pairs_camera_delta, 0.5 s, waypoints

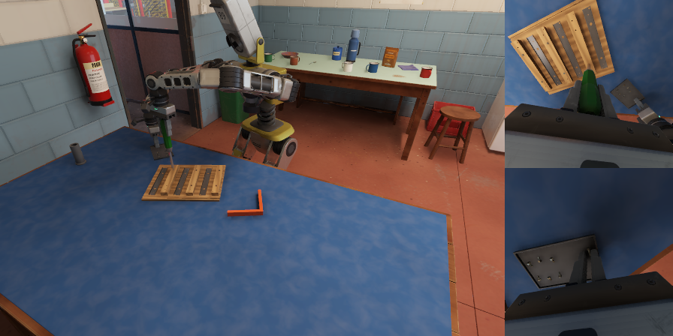R -499 -122 1502, 1 84 54, -42 -49 76, 9. L -354 -148 1177, 1 84 54, -81 -31 49, 28. Base. Camera 734, -1 -84 -55

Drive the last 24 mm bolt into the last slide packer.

R: position x=-4 y=+0 z=+0 rotation rx=-0.6 ry=+0.0 rz=+0.0 grip=-2 | L: position x=+0 y=-1 z=-1 rotation rx=+0.0 ry=-0.1 rz=+0.1 grip=-28 | base forward=+0 left=+0 turn_left=+0.0
